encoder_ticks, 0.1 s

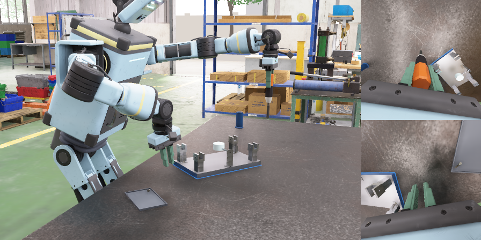R joints 110 66 -116 129 -107 57 101, 367 -257 87, 8 20 -98, -57 -79 -21, 15. L joints 118 17 -80 33 -96 101 8, 676 263 309, 1 0 -100, -15 -99 0, 30. Torso joints 448. Base. Camera 789 -1570 558, -27 94 -22, 96 28 0
3303,2805,728,3513,825,2692,3196,15,3386,2238,1135,2424,950,3192,2134,30,448,0,0,2048

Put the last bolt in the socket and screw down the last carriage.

3286,2845,733,3520,812,2740,3353,15,3387,2239,1135,2425,950,3194,2135,0,448,0,0,2048
